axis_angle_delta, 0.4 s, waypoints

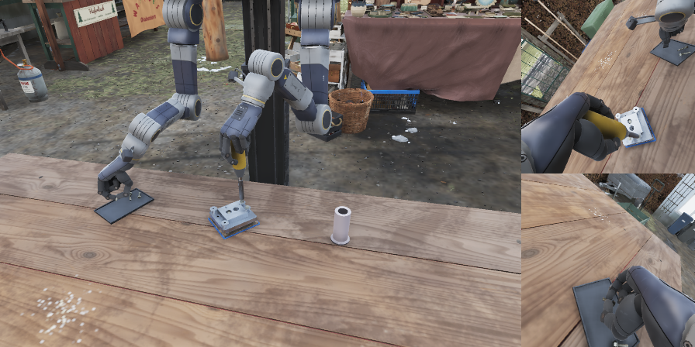R 498 -299 36, 13 5 -99, 31 -95 0, 0, tips 18 40 105, 19 54 107, 6 45 63, -10 43 56, -22 41 51. L 441 69 196, -4 5 -100, -87 50 6, 28, tips 17 -24 124, 24 -68 125, 6 -67 125, -11 -43 56, -22 -42 51. Base. Camera 1216 359 662, -81 -24 -54, -26 96 -4

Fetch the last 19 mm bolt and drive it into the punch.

right position: -3.1 8.6 0.1; rotation: -0.20 0.55 -0.81 5.7; gripper: 0.0; thumb: 0.1 0.6 -0.3; index: 0.0 -0.5 -0.2; middle: 0.0 -0.1 0.1; ring: 0.0 0.0 0.0; little: 0.0 0.0 0.0
left position: 0.0 0.0 0.1; gripper: 1.3; thumb: 0.1 -3.0 -1.0; index: -0.2 1.7 -0.5; middle: 0.0 1.3 -0.5; ring: 0.0 0.0 0.0; little: 0.1 0.1 0.1
base: 0.0 0.0 0.0
